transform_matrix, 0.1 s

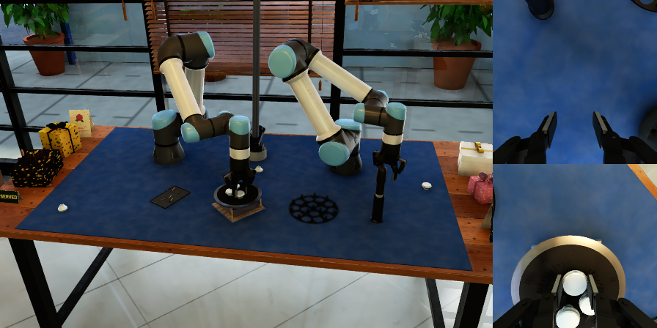R 458 19 860, 6 -4 -100, 64 -76 7, 35. L 254 585 854, 0 -2 -100, -50 -87 2, 53. Camera 2000 385 1867, -85 -19 -49, -19 98 -4
right matrix: 0.762 0.645 0.060 0.458 0.647 -0.761 -0.035 0.019 0.023 0.065 -0.998 0.860; gripper: 0.035
left matrix: 0.866 -0.501 0.003 0.254 -0.500 -0.865 -0.022 0.585 0.013 0.017 -1.000 0.854; gripper: 0.053

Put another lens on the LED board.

right gripper: 0.050
left matrix: 0.866 -0.500 0.003 0.254 -0.500 -0.866 -0.022 0.585 0.013 0.018 -1.000 0.854
